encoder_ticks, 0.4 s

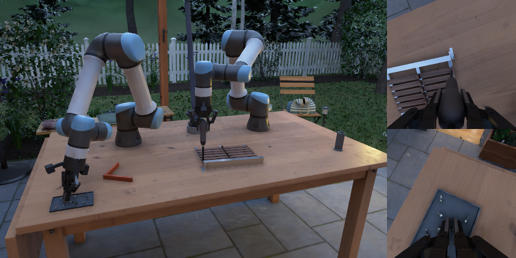R joints -37 28 115 160 100 28, 598 -708 31, 14 -31 -94, -92 -39 -1, 6. L joints 43 23 86 109 90 23, 439 -111 185, 1 1 -100, -34 -94 -1, 34. Camera 1639 -570 612, -90 31 -32, 32 95 1
1626,2364,3358,3873,3185,2371,6,2535,2313,3024,3290,3075,2311,34

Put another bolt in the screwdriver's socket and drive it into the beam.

1626,2367,3359,3877,3184,2370,8,2535,2315,3031,3300,3076,2312,24
